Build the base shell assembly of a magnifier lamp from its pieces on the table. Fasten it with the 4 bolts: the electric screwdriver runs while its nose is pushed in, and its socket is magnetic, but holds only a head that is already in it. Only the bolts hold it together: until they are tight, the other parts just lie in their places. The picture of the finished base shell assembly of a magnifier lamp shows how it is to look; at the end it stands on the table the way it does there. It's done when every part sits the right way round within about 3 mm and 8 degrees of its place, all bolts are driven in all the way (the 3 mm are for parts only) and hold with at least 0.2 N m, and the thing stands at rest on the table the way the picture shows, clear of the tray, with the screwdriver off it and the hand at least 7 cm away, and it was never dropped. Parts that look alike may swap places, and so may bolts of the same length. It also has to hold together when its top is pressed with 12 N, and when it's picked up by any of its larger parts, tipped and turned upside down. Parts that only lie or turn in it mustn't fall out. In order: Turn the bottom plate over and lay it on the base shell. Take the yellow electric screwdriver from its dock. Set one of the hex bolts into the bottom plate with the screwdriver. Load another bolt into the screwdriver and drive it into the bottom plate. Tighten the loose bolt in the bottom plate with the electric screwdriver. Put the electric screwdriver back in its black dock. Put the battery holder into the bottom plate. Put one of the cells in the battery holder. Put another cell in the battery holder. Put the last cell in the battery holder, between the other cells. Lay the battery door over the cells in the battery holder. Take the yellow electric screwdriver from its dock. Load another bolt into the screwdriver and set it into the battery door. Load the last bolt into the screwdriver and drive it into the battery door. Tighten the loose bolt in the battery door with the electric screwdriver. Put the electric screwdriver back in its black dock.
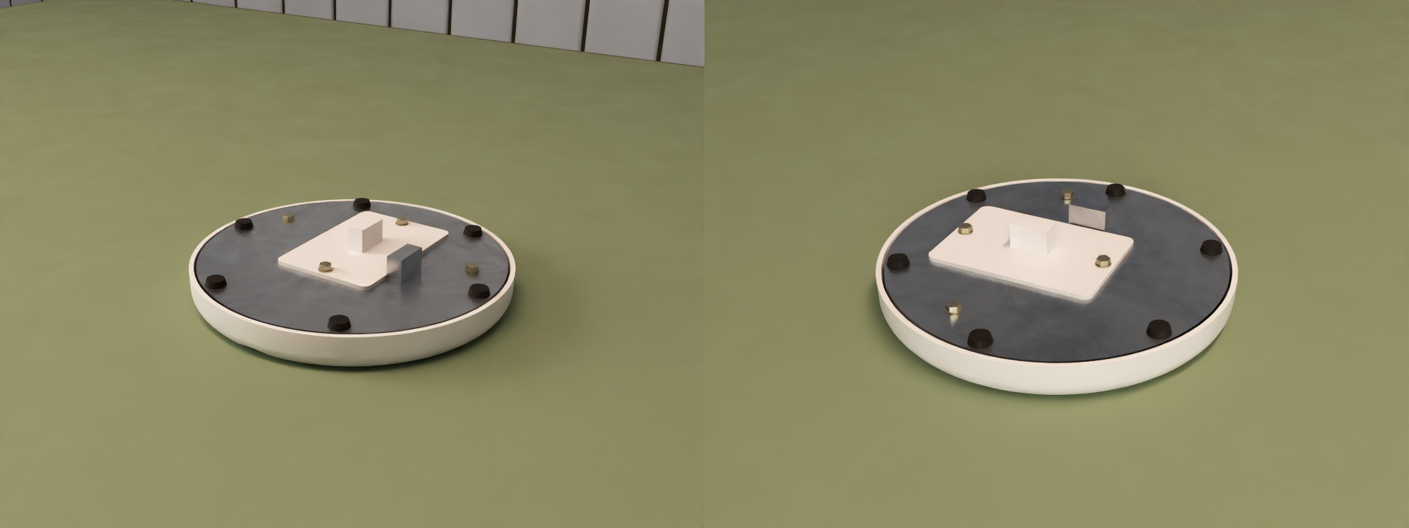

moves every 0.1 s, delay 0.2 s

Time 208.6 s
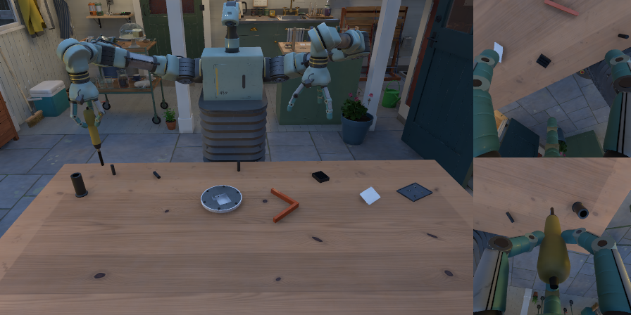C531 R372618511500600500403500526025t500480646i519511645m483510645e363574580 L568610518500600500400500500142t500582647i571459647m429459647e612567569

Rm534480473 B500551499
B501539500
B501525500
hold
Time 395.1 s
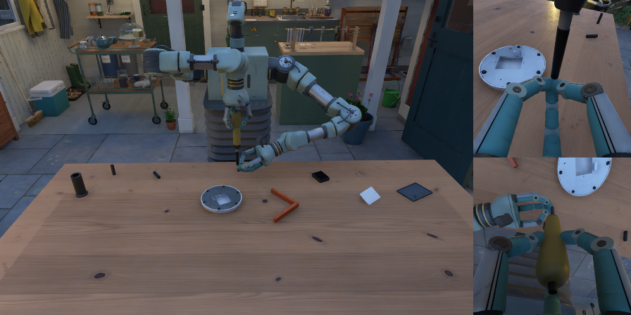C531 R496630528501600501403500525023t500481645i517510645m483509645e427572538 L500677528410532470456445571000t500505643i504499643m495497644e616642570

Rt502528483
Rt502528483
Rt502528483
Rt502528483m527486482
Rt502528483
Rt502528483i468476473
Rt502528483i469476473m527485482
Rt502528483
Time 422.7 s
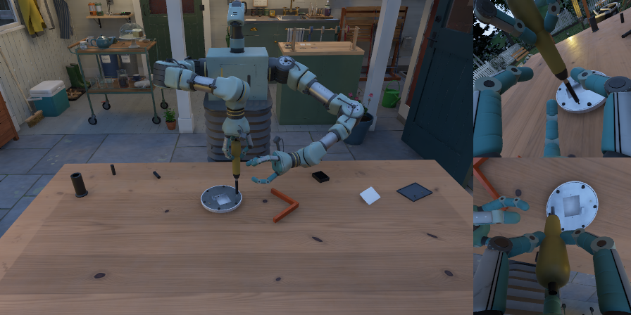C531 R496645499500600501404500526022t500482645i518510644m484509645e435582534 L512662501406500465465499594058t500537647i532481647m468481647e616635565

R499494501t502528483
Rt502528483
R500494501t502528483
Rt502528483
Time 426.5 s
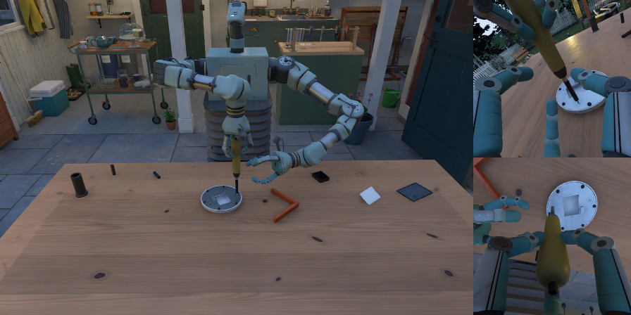C531 R496644499500600502404500526022t500482645i518510645m484509645e435581534 L512662501406500465465499594058t500537647i532481647m468481647e616635565

Rt502528483
Rt502528483
Rt502528483
Rt502528483
Rt502528483
Rt502528483
Rt502528483
Rt502528483
Rt502528483
Rt502528483
Rt502528483
Rt502528483
Rt502528483
Rt502528483
Rt502528483
Rt502528483
Rt502528483
Rt502528483
Rt502528483
Rt502528483
Rt502528483
Rt502528483
Rt502528483
Rt502528483
Rt502528483
Rt502528483
Rt502528483i469476473
Rt502528483
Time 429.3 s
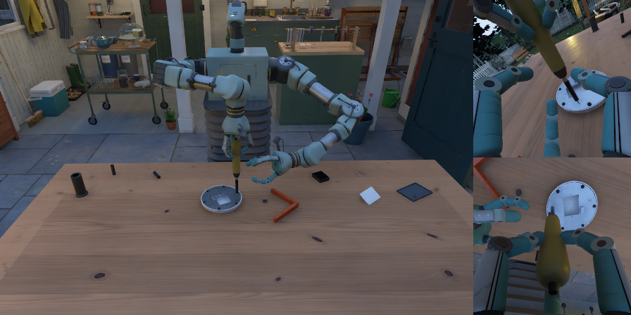C531 R496644499500600502404500526022t500482645i518510645m484509645e435581534 L512662501406500465465499594058t500537647i532481647m468481647e616635565

Rt502528483
Rt502528483
Rt502528483
Rt502528483
Rt502528483
Rt502528483
Rt502528483
Rt502528483
R498498502t502528483
Rt502528483
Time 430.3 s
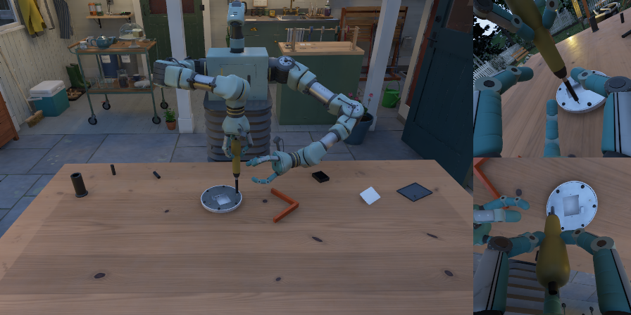C531 R496644499500600502404500526022t500481645i518510645m484509645e435581534 L512662501406500465465499594058t500537647i532481647m468481647e616635565

R498499502t502528483
Rt502528483
R498498502t502528483
Rt502528483
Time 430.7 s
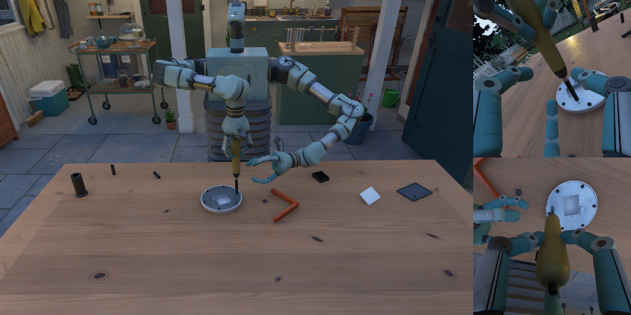C531 R496644499500600502404500526022t500481645i518510645m484509645e435581534 L512662501406500465465499594058t500537647i532481647m468481647e616635565

Rt502528483
Rt502528483
Rt502528483
Rt502528483
Rt502528483
Rt502528483
Rt502528483
Rt502528483
Rt502528483
Rt502528483
Rt502528483
Rt502528483
Rt502528483
Rt502528483
Rt502528483
Rt502528483
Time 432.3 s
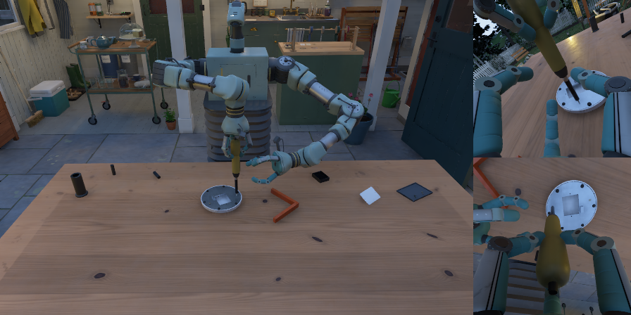C531 R495644499500600502404500526022t500481645i518510645m484509645e435581534 L512662501406500465465499594058t500537647i532481647m468481647e616635565

Rt502528483
Rt502528483
Rt502528483
Rt502528483
Rt502528483
Rt502528483
Rt502528483
Rt502528483
Rt502528483
Rt502528483
Rt502528483
Rt502528483
Rt502528483
Rt502528483
Rt502528483
Rt502528483m526485482
Rt502528483
Rt502528483
Rt502528483
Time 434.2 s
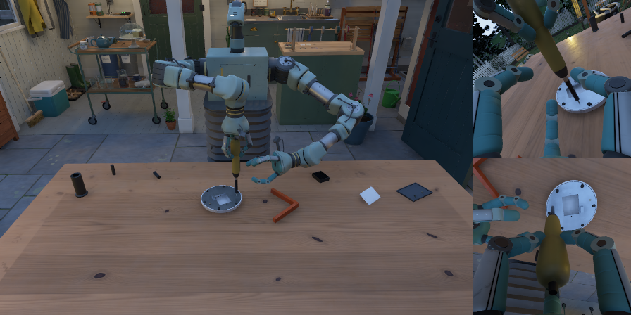C531 R495644499500600502404500526022t500481645i518510645m484509645e435581534 L512662501406500465465499594058t500537647i532481647m468481647e616635565

Rt502528483
Rt502528483
Rt502528483
Rt502528483
Rt502528483
Rt502528483
Rt502528483
Rt502528483
Rt502528483
Rt502528483
Rt502528483
Rt502528483
Rt502528483
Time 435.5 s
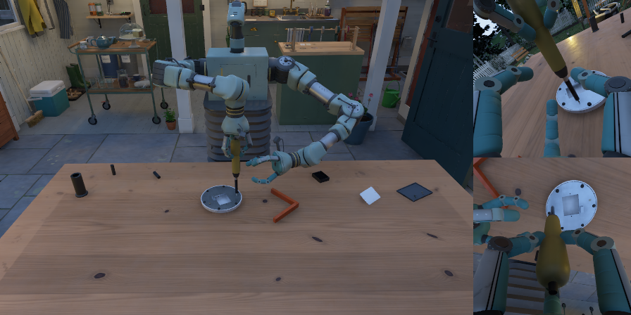C531 R495644499500600502404500526022t500481645i518510645m484509645e435581534 L512662501406500465465499594058t500537647i532481647m468481647e616635565

Rt502528483
Rt502528483
Rt502528483
Rt502528483
Rt502528483
Rt502528483
Rt502528483
Rt502528483
Rt502528483
Rt502528483
Rt502528483
Rt502528483
Rt502528483
Rt502528483
Rt502528483
Rt502528483
Rt502528483
Rt502528483
Rt502528483
Rt502528483
Rt502528483
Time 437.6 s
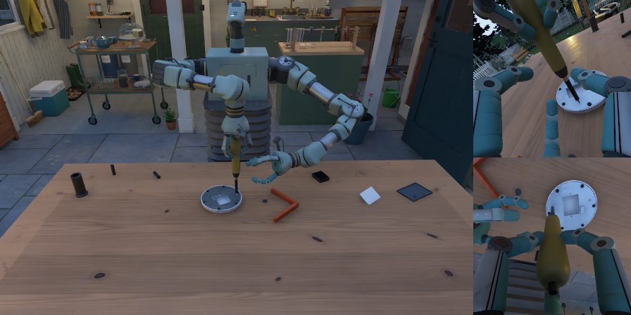C531 R495644499500600502404500526022t500481645i518510645m484509645e435581534 L512662501406500465465499594058t500537647i532481647m468481647e616635565

Rt502528483
R499498501t502528483
R499499501t502528483
Rt502528483
Rt502528483
Rt502528483
R499499502t502528483
Rt502528483
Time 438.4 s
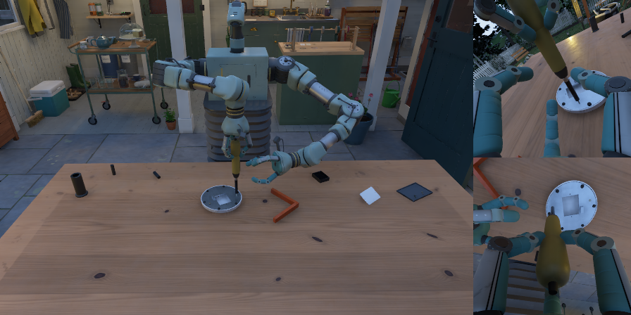C531 R496645499500600502404500526022t500481645i518510645m484509645e435582534 L512662501406500465465499594058t500537647i532481647m468481647e616635565

Rt502528483
Rt502528483m526484482
R499499501t502528483
Rt502527483i468476473
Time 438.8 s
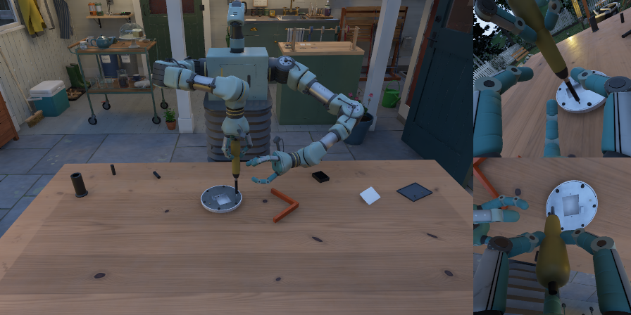C531 R496645499500600502404500526022t500481645i518510645m484509645e435582534 L512662501406500465465499594058t500537647i532481647m468481647e616635565

R499500501t502527483
R499500501t502527483
R499500501t502528483i468476472m526485482
R499500502t502528483
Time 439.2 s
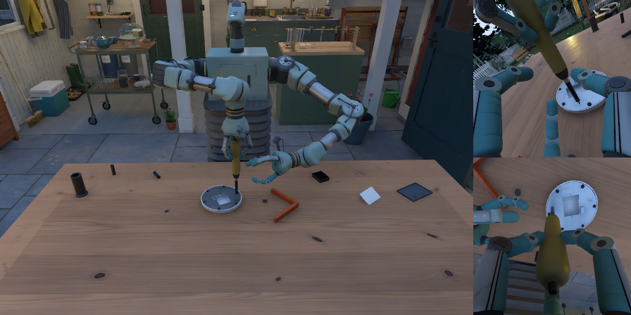C531 R496645499500600502404500526022t500481645i518510645m484509645e435582534 L512662501406500465465499594058t500537647i532481647m468481647e616635565

Rt502527483
R499499502t502527483i468476473
Rt502527483
Rt502528483
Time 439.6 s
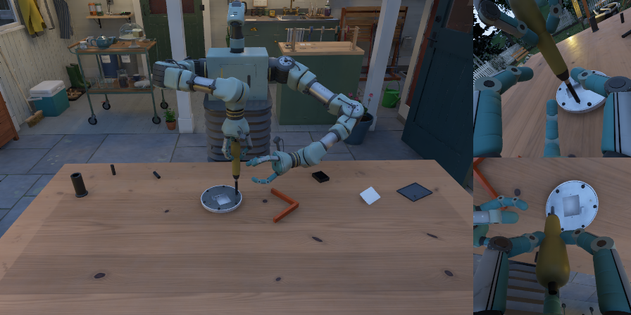C531 R496646499500600502404500526022t500481645i518510645m484509645e435583534 L512662501406500465465499594058t500537647i532481647m468481647e616635565

Rt502528483
Rt502528483
Rt502527483
Rt502527483
Rt502528483
Rt502528483
Rt502528483
Rt502527483
Rt502527483
Rt502528483
Rt502528483
Rt502528483
Rt502527483
Rt502527483
Rt502528483
Rt502528483
Rt502528483
Rt502527483
Rt502527483
Rt502528483
Rt502528483
Rt502528483
Rt502527483
Rt502527483
R499498501t502528483
R499500501t502528483
R499501501t502528483
R499501501t502527483
R499500501t502527483
R499500501t502528483
